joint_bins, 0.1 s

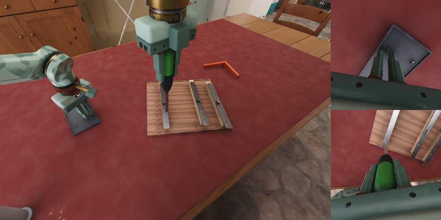R joints 131 20 -93 95 -105 115 7, 502 -52 999, 1 0 -100, 50 -87 0, 30. L joints 116 38 -116 87 -105 83 -108, 592 238 782, 0 0 -100, -77 64 0, 11. Torso joints 178. Base. Head -8 50. Camera 219 -10 1205, 64 -9 -77, -13 -99 0

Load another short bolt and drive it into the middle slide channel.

128 128 128 128 128 128 128 47 126 128 128 128 127 127 129 25 128 128 128 128 128 128
